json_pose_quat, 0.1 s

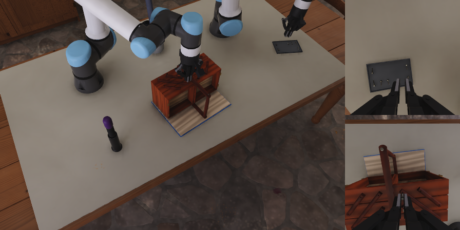R 438 -59 220, 0 0 -100, 0 -100 0, 5. L 357 633 109, 8 -18 -98, -52 -84 11, 10. Camera 1093 -509 1119, -48 27 -83, 49 87 0
{"right": {"position": [0.438, -0.059, 0.220], "rotation": [0.001, 1.000, -0.002, -0.001], "gripper": 0.005}, "left": {"position": [0.357, 0.633, 0.109], "rotation": [0.074, 0.958, -0.269, 0.063], "gripper": 0.010}}

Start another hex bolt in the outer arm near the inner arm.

{"right": {"rotation": [0.002, 1.000, -0.002, 0.001], "gripper": 0.000}, "left": {"position": [0.350, 0.666, 0.093], "rotation": [0.024, 0.972, -0.232, 0.019]}}
